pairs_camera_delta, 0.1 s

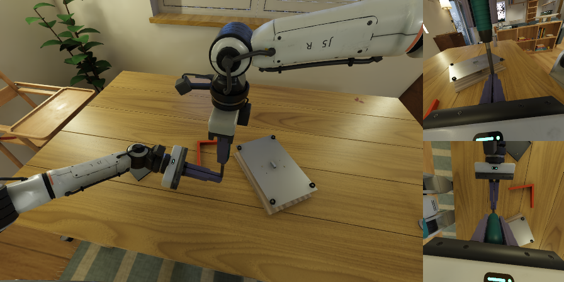R 32 31 458, 0 65 76, 24 -74 63, 31. L 21 120 565, 95 29 16, -12 76 -64, 2. Base. Camera 1360, 0 -65 -76

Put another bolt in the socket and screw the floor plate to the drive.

R: position x=+0 y=+0 z=+0 rotation rx=+0.1 ry=+0.2 rz=-0.1 grip=-30 | L: position x=+0 y=-1 z=-1 rotation rx=+0.0 ry=+0.2 rz=-0.1 grip=+7
